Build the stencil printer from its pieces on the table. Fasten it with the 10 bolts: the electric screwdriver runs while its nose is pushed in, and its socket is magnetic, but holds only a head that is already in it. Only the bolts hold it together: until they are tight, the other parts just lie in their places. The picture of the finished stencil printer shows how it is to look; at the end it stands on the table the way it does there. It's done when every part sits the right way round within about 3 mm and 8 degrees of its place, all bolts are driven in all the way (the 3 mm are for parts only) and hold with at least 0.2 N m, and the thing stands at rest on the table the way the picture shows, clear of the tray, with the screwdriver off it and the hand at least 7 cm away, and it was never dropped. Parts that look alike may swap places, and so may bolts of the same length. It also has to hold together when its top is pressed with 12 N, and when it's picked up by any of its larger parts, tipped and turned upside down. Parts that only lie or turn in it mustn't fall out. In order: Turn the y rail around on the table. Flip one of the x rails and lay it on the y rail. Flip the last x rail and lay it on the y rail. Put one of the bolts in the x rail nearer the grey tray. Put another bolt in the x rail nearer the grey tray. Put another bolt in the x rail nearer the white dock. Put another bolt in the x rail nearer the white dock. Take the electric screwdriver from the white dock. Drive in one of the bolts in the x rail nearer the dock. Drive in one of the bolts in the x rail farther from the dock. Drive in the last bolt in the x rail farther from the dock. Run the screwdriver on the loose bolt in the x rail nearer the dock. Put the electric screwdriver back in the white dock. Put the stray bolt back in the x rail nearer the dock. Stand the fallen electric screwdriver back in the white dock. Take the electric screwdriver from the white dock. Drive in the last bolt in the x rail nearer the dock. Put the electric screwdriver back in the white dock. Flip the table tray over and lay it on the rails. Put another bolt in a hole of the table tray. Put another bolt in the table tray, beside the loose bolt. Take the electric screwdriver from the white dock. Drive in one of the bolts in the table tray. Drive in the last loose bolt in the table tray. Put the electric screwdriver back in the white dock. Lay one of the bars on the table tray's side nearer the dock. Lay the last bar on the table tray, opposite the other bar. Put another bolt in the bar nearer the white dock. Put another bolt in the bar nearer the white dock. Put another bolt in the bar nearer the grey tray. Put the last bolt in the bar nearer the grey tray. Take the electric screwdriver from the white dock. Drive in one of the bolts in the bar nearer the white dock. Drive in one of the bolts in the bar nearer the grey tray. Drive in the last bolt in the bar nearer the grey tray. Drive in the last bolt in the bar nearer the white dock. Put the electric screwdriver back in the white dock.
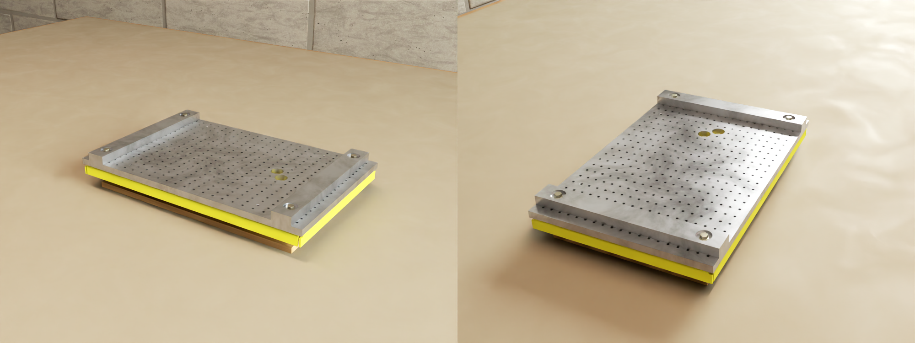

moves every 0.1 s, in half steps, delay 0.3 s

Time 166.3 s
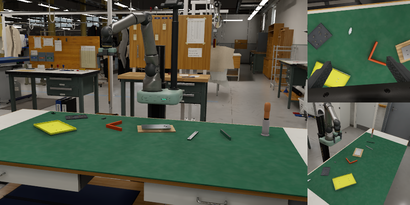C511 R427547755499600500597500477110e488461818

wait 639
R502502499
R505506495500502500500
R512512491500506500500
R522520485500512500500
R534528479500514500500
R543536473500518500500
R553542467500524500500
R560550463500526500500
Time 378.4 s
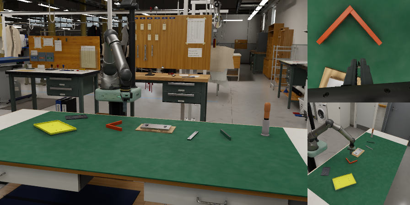C511 R461612719499600505477495597006e430494780

R576516466500498475500
R565522470501498480500
R553526477500500484500
R539532484499500487500
R525534491500498492500
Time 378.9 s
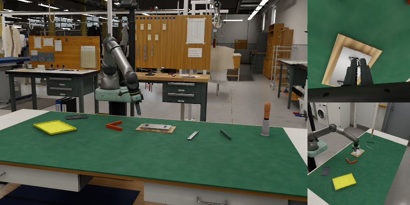C511 R484614710522597508473499596006e431507771

R514532495
R505528497500500498500
R500518498
R500510500
R500504500
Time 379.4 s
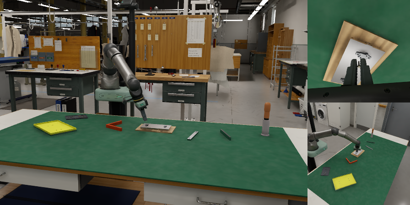C511 R492623707530595508472500596006e432518766

hold
hold
hold
hold
hold
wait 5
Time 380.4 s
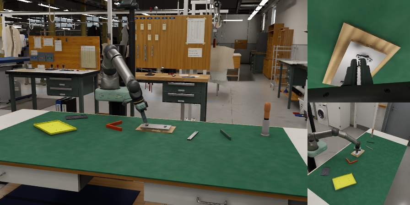C511 R492625706531595508472501596006e432520765

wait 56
R500502500
R500506500500500502500
R500510500
R500512500501500502500
R500512500
R502508500
R500504500
R500504500
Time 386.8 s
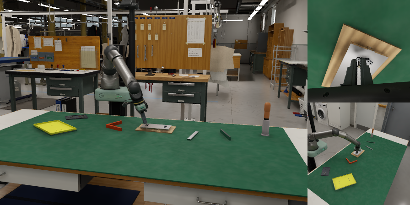C511 R492627706529595509472500596006e433521764

R500504500
hold
R500506500500502502500
hold
hold
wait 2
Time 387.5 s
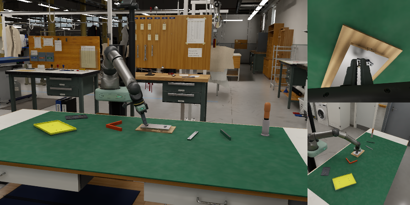C511 R492628706529595509473500596006e433522764

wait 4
R500504500
R500502500
R500500500
hold
R498500500
hold
R500502500
hold
R502502500
R500502500
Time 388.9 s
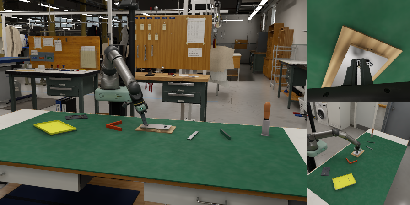C511 R492628706529595508473500596006e433521764

hold
hold
hold
hold
hold
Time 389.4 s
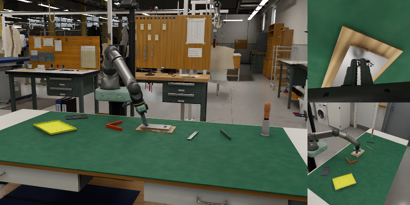C511 R492628706529595508473500596006e433522764

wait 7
R500504500
R500506500
R500506500
R500504500
hold
hold
hold
hold
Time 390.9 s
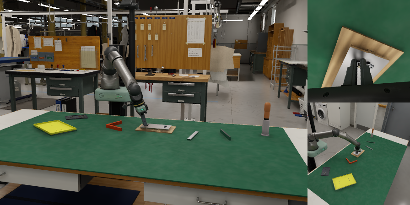C511 R492629706529595508473500596006e434523764

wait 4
R500500500500500500515
R500500500500500500505
hold
hold
R500496500
R500482500
R502470500
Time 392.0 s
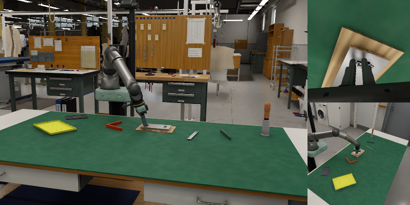C511 R492630706529595508473500596011e434523764

R502466500
R500472500
hold
R500496500
hold
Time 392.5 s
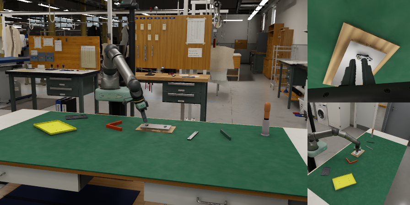C511 R492623706529595508473500596011e433519765

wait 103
R498500501502500500500
R493498503502502499500
R488494505504506499500
R479490511506512499500
R468488515510516500500
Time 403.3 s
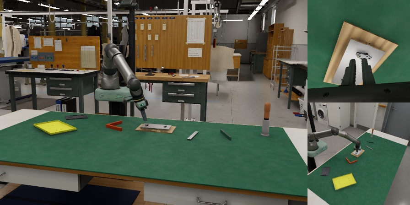C511 R492622706528595509473499596011e433518766

R456486520515520499500
R449486525516524500500
R444488528518528500500
R442492529520530501505
R437496530522530501500e467482511
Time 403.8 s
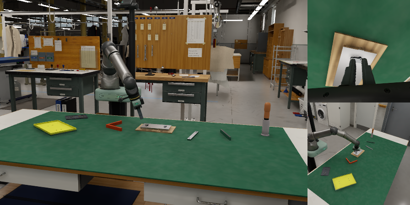C511 R485619710531594513485491599011e427514767

R435498530522528501500
R435498530522528501500
R437500532522528501505
R439502533522528503500
R437502532523528506500
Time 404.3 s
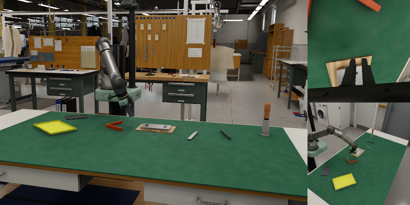C511 R468618718535591522513472595011e417508770

R437500530523528506500
R437500530523526506500
R437500532523526506500
R437498532523526506503
R435498532525526506500
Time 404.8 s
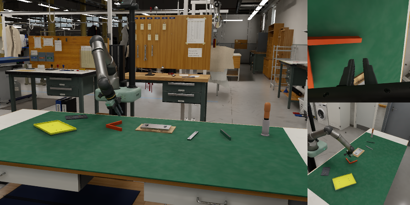C511 R450618727539587531539454580016e407504772

R437498532525526508496
R439498533525526508500
R441496531525524508500
R438498529524524510500
R438498529526524510500
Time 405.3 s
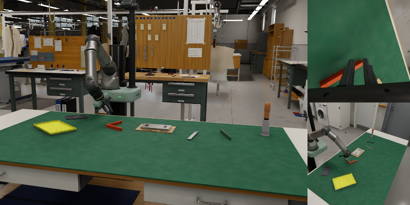C511 R432618736543581539560442555015e399503774

R438498529526522510500
R438498529526522510504e488506497
R439498533526522512500
R441498531526522512500
R441498531526522512500
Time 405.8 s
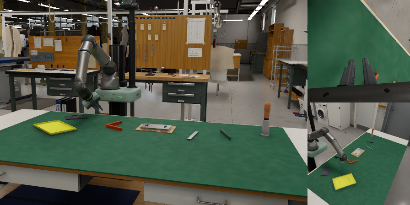C511 R415617744546575548575438524015e393504775

R442500529526520512500
R440502529528520513500
R438502529527520515500
R437502530527518515500
R437500530527518515500
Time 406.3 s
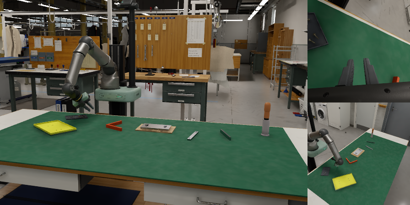C511 R398616753549567555583445492019e389507775

R438500529527518517500
R438498529527518517500
R438500529527516517500
R440504529527516515500
R444506528525516514500
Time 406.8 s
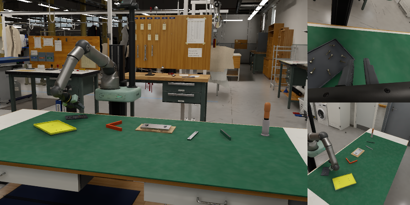C511 R380616762551559562586464463019e383513774

R451512525523512516500
R462520524520510513500
R472528522516508510500
R479532518511506507500
R489534512507504504500
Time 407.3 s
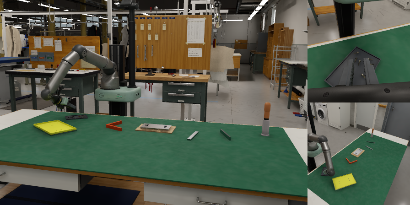C511 R364618770553551568582488444019e377521773

R496532507503500503500
R501526506
R501518504
R501512502
hold
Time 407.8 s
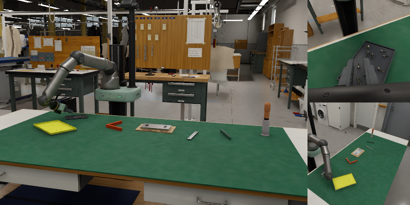C511 R359625774554547570579499439019e374531771

hold
hold
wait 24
R500502502500502500503
R503504505
R506508508500502500490
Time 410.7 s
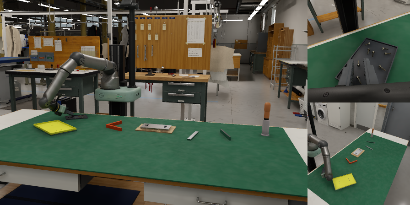C511 R359629775553547570580499440019e373532771

R508514510500504500500
R507516512500504500494
R504514507
R503510503
R501506502
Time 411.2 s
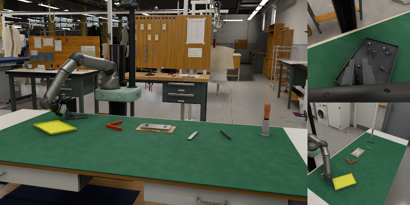C511 R361631777555547569578499438011e373533771

hold
R500504500
hold
hold
hold
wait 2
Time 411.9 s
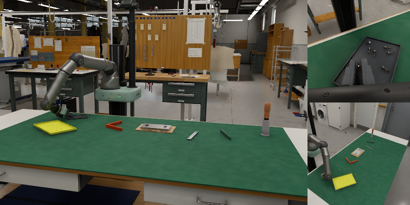C511 R361633777556547569578499437011e372534771

hold
hold
hold
R500504500500500500489
hold
hold
R500504500498500501500
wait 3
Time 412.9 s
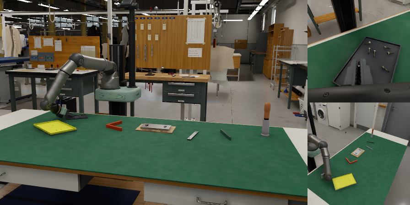C511 R361633777556546569578499437006e372534771

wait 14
R500500500
R500494500
R502484499498500500500
R507472497496500499500
R514460495490498498500e518456504
R521450490487496495500
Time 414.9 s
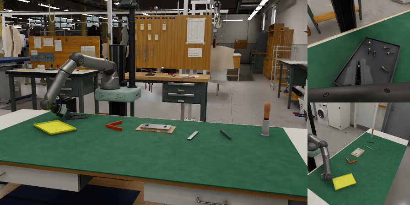C511 R361632777556547568578499437006e373533771

R533446483481494493500
R542448477477492493500
R556456472473490494500
R567466469469490493500
R574476464467488492500
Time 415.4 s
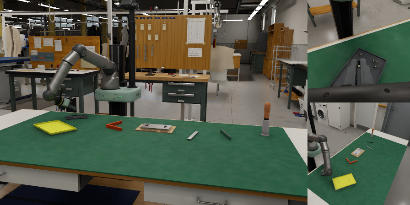C511 R367620774555554564580488441006e377519774

R579484461467488492500
R583492460469488493500
R585498462468486495500
R583500460468484497500
R584500458468484497500
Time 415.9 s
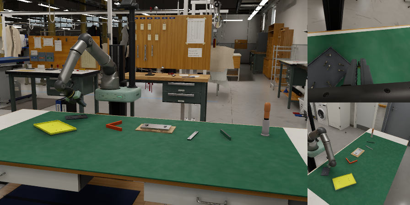C511 R388612765553568551584466458006e387501780

R585500461468484497500
R585500461467484499500
R585500461467484499500
R586502459469482499500
R586500459469482501500
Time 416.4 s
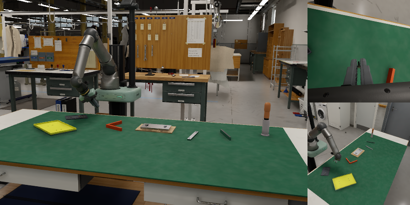C511 R409612754549578538587455481006e396493783

R587498461469482503500e546484507
R585496461469480503500
R585500461470480503500
R586500459472480506500
R588500457471480508500
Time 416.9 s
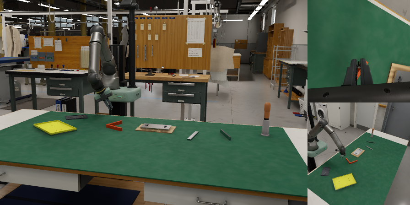C511 R436612742542588520588455514006e407488785

R588500459471478508500
R583502460471478508500
R585502461471480508500
R587504463473478510500
R587506463474478512500
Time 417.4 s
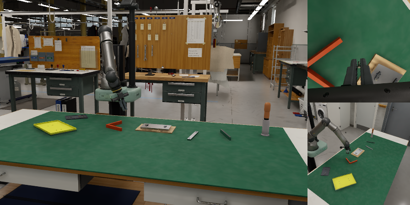C511 R460612730534594503584468543006e420488785

R583510462474480512500
R572516466477482511500
R560524471481484510500
R544530478486488507500
R532534487490492506500
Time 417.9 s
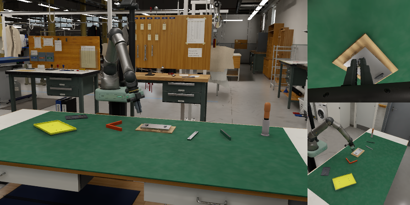C511 R484614720526595485575490565006e438491784

R518532492493496503500
R507530496498498501500
R500520498
R500514500
hold
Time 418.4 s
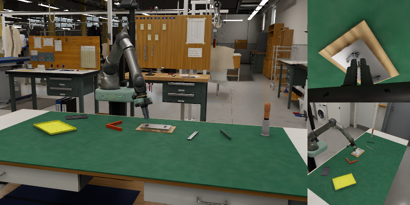C511 R494622715522595478570501572006e451499782

hold
hold
hold
hold
hold
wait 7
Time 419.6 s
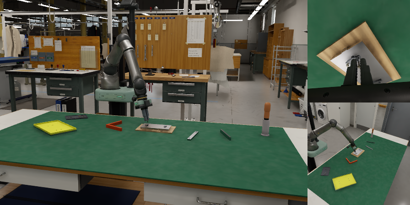C511 R494625715522595478570501572006e451501781

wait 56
R500502498
R500506498
R500510500502498500500
R500512500
R500510500501500502500
R500508500
R500506500
R500504500
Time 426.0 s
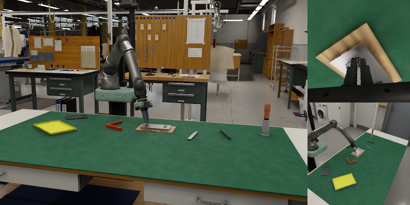C511 R494627715522595479569500572006e451503780

R500502500
R500502500
R500502500
hold
hold
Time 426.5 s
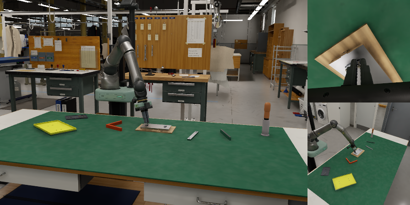C511 R494628715521596479569501572006e452504779

hold
hold
hold
hold
hold
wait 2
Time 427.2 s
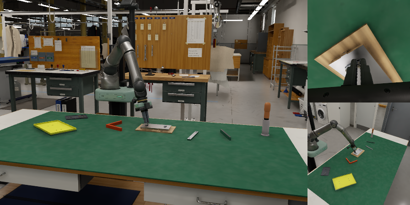C511 R494629715521596479569501572006e452504779

hold
R500502500
hold
R500504500
R498506500
R498506500
